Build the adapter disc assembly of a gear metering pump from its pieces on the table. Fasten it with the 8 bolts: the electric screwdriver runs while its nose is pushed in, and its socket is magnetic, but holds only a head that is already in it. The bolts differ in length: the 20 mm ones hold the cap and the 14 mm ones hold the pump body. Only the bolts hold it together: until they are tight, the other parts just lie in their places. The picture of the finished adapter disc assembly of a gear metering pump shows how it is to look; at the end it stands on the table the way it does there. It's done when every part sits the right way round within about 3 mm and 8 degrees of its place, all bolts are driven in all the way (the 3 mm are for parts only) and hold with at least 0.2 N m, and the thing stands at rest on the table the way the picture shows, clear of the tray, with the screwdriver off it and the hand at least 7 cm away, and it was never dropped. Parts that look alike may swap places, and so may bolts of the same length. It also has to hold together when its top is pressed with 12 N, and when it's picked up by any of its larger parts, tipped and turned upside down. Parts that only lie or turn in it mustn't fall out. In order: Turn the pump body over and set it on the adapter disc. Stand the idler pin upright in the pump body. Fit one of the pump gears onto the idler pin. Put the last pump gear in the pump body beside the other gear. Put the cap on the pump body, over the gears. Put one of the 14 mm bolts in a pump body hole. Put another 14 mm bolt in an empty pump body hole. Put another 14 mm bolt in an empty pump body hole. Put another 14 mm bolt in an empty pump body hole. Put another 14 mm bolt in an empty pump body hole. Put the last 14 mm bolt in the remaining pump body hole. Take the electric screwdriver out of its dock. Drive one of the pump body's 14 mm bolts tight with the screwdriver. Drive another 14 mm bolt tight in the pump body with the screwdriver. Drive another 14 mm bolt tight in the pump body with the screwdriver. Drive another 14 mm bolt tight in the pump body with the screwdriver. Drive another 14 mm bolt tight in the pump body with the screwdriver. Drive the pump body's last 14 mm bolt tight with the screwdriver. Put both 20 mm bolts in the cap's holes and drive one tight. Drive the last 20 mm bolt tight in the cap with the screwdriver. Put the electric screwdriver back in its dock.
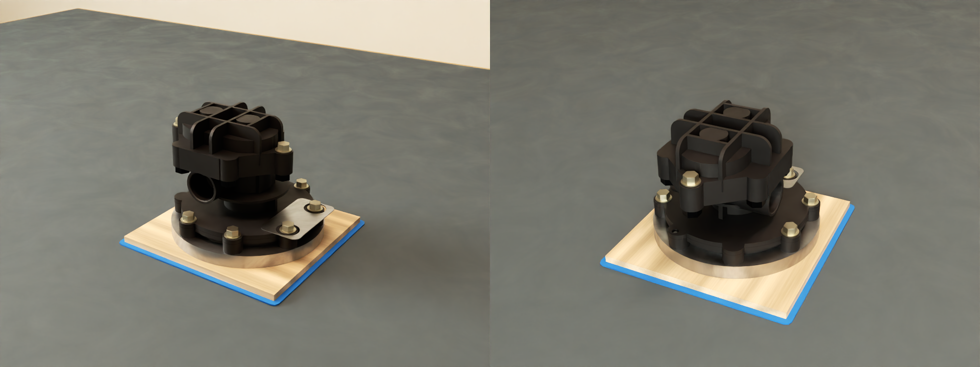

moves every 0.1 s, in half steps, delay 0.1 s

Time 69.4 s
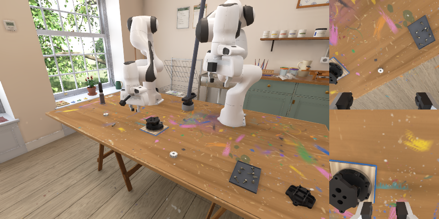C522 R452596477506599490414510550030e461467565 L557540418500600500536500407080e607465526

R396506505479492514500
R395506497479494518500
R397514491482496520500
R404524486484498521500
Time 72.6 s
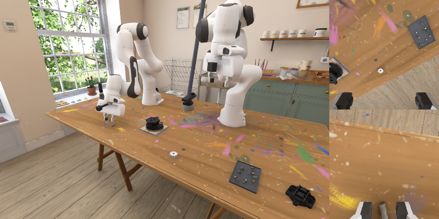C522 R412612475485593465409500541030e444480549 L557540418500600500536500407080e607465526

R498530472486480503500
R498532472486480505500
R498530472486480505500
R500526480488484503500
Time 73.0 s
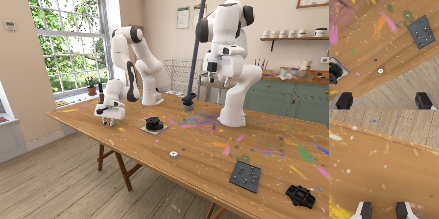C522 R411617470487589457404500529030e436487545 L557540418500600500536500407080e607465526

R497522492
R502514496
hold
hold
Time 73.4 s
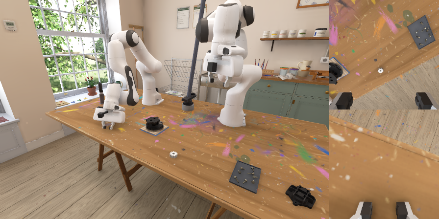C522 R411622467489587451402500522030e431492543 L557540418500600500536500407080e607465526

hold
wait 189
R503500510506500497500
R506500524514500497500
R509498537520500496500
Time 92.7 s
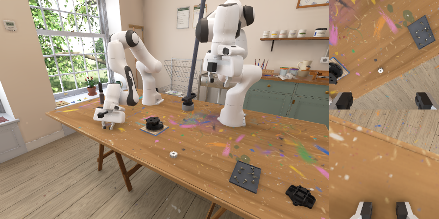C522 R411622468490587453402500522030e430492543 L557540418500600500536500407080e607465526

R514498545524498494500
R514500547526498494500
R514502543526500494500
R511502537518500496500
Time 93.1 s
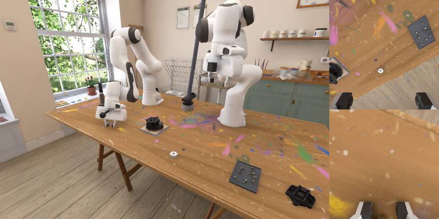C522 R414622476493594467402500521030e435486547 L557540418500600500536500407080e607465526

R507502532
R508504527504500500500
R506504524
R503504516
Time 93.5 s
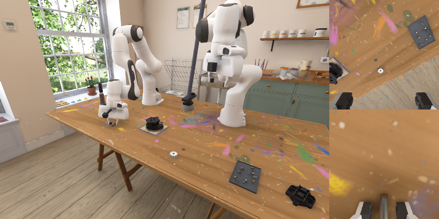C522 R416623483494596474402500521030e437483548 L557540418500600500536500407080e607465526

hold
R500502502
hold
R500504500
hold
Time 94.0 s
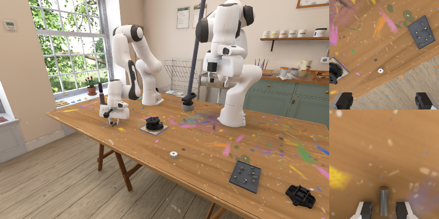C522 R416623486494597475402500522030e437483549 L557540418500600500536500407080e607465526

hold
R500500500
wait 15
R500500500500500500470
hold
hold
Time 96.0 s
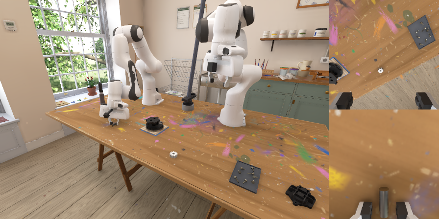C522 R416624486494597475402500522030e437483548 L557540418500600500536500407080e607465526

hold
hold
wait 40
R500494500
R500478500
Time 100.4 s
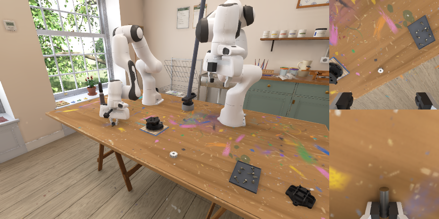C522 R416624486494597475402500522011e437483548 L557540418500600500536500407080e607465526

R504458498502500498500
R514440497506502496500
R530430493511506491500
R553432487523512484500
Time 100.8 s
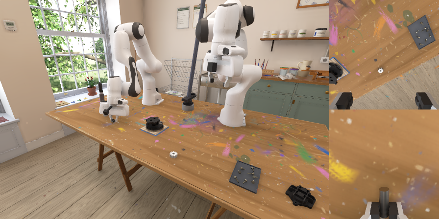C522 R417616485495597476403501522011e440478554 L557540418500600500536500407080e607465526

R575442484532516477500
R591454480540518473500
R597462480543516468500
R597468480545514468500
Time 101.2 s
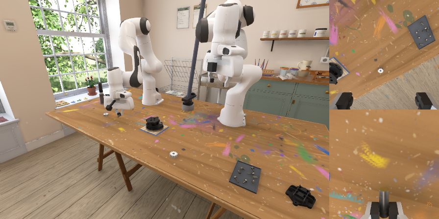C522 R431604482508600496406509534011e449470561 L557540418500600500536500407080e607465526

R593468480548510470500
R587468483550506470500
R581466483550502472500
R571466484552500474500
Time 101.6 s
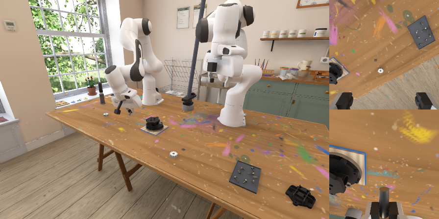C522 R450597479529592526412514546011e450473556 L557540418500600500536500407080e607465526

R567466484552498476500
R561468487554500475500
R559472485554502477500
R559478481554506477500
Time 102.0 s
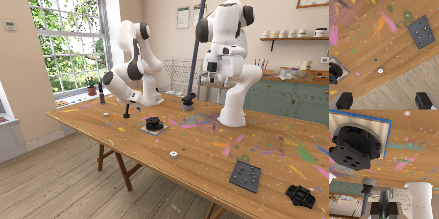C522 R463591476541574553414511550011e447483544 L557540418500600500536500407080e607465526

R558488479552506477500
R556508477550508478500
R546528480542506480500
R529550487529504486500
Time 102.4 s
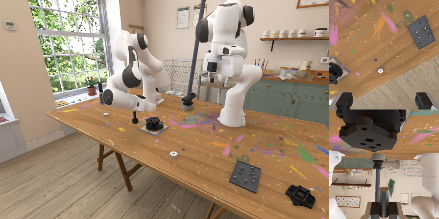C522 R476587471553541574418503557011e445501530 L557540418500600500536500407080e607465526

R516558495515502493500
R506552499
R500534500
R500516500
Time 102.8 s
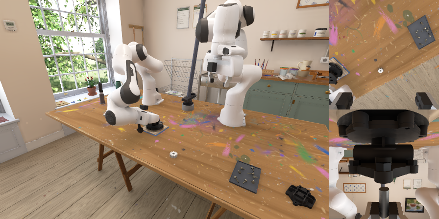C522 R480597470556526578419500559011e445516523 L557540418500600500536500407080e607465526

R500506500
hold
hold
hold
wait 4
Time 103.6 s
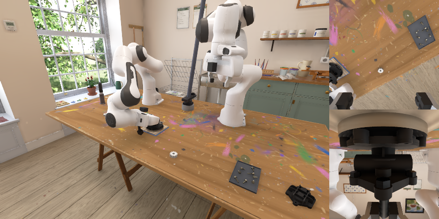C522 R480600470557527578419500559011e445517523 L557540418500600500536500407080e607465526

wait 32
R500502500
R500508500500500498500
R500514500
R500512500
R500506500
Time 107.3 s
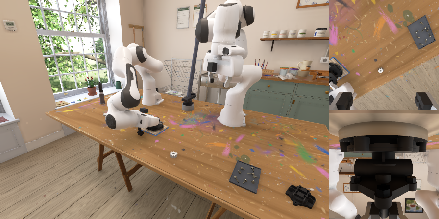C522 R480602470557526578419500559011e444519522 L557540418500600500536500407080e607465526

R500504500
R500504500
R500504500
hold
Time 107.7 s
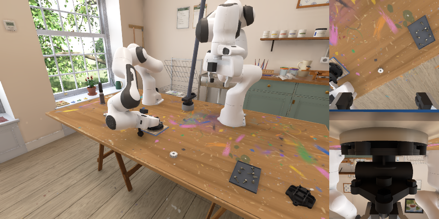C522 R480602470557526578419501559011e444519522 L557540418500600500536500407080e607465526

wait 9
R500504500
R498510500
R498510500
R500506500
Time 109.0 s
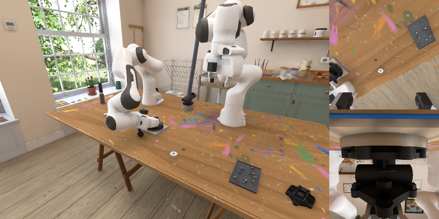C522 R480604470557526578419501559011e444520522 L557540418500600500536500407080e607465526

hold
R500504500
hold
hold
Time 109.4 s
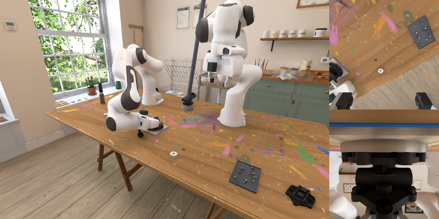C522 R480604470557526578419500559011e445521522 L557540418500600500536500407080e607465526

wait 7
R500500500500500500515
hold
hold
hold
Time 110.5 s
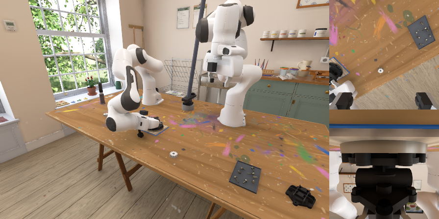C522 R480605470557526578419500559023e445521522 L557540418500600500536500407080e607465526

hold
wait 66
R500496502 L498504500
R500480502 L492518497502502502500
R500460500 L481534494506504505472
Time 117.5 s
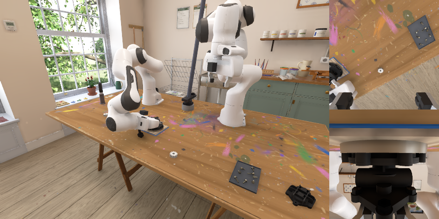C522 R480604470557526578419500559026e445521522 L557540418500600500536500407080e607465526

R498442502498500500500 L469554487509506507500
R493434509496500502500 L458570483509506507500
R481430516490498503500 L454582482511508509500
R466432525482498504500 L450586480511508509500
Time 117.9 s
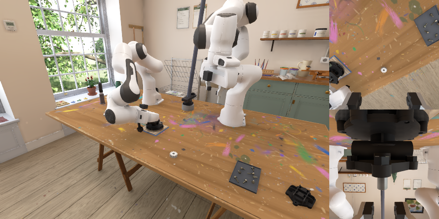C522 R479594471557527578419501559026e444512525 L551551416496600505532506406052e606462515

R447440539472496506500 L446586478509508509500
R432446550465494509500 L442586481505506508500
R430452554461492509500 L438586481503504506500
R430454554461490509500 L436586483500504504500
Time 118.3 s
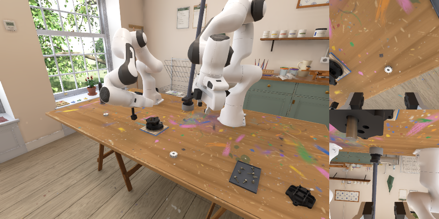C522 R470581478553543573417508556026e444492537 L541569412491599513527515405052e603461492

R428454552461488511500 L434584483496504500500
R424452553461488513500 L433582486492502497500
R424452555461488513500 L429582490488500495500
R425450557463486513500 L433582492485500493500
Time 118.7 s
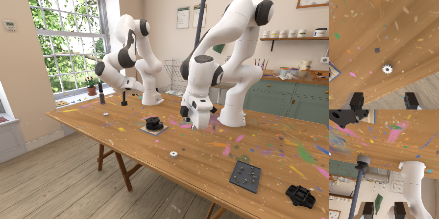C522 R454571489544566561412517545026e448473557 L527586408492599512525513404052e599466469

R427452556463486515500 L439582495485502491500
R428454554463486515500 L450578496487502493500
R428454554465484515500 L462572497490502495500
R426452554465484517500 L476562498492502497500
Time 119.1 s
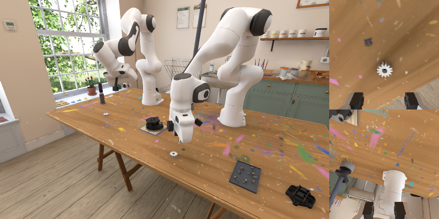C522 R439561501532584544407520531026e459462578 L515603407499600503525504403052e589477454

R426452554465484519500 L488548499
R427452556465484519500 L496532498
R427452556467482519500 L500514498
R430452554469482519500
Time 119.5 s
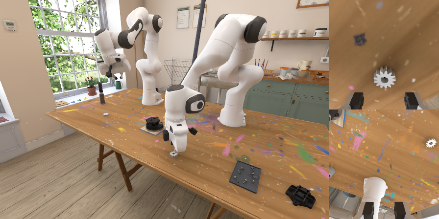C522 R423551513517596524402514514026e471460598 L511614407501600500524500403052e583483449

R436456548473486518500
R447464541477488516500
R460474529485492513500
R475482518491494509500
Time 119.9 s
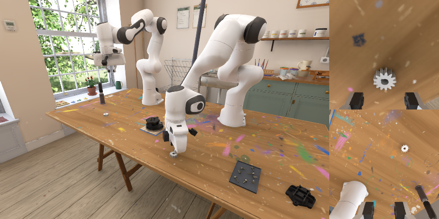C522 R410542523504600505400504501026e480462612 L511615407500600500524500403052e583483449

R489492507
R498498500498500502500
R500500498
hold
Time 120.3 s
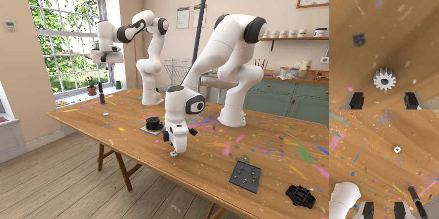C522 R406540526500600500400500498026e482463615 L511615407500600500524500403052e583483449

R500500500
hold
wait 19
L498506500
L498518498
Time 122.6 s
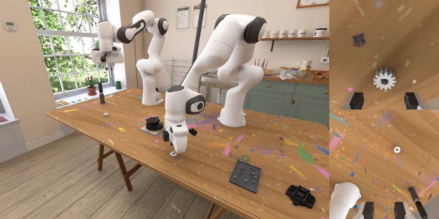C522 R406540525500600500400500498026e482463615 L511615407500600500524500403052e583483449

L498530498
L500532498
L500530498
L498526500
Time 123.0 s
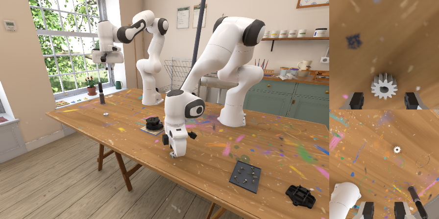C522 R406540525500600500400500498026e483463615 L511620406500600500524500403052e581486447

L498522500
L500512500
hold
hold
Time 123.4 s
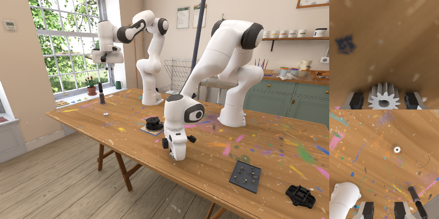C522 R406540525500600500400500498026e483463615 L511624406500600500524500403052e579489445

hold
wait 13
L500500500500500500460
L500500500500500500460
L500500500500500500460
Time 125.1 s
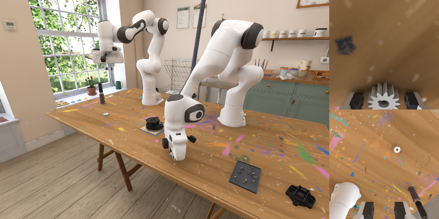C522 R406540525500600500400500498026e482463615 L511624406500600500524500403051e579489445

L500500500500500500460
L500500500500500500490
L500500500500500500490
L500500500500500500490
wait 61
R498506500 L500492500
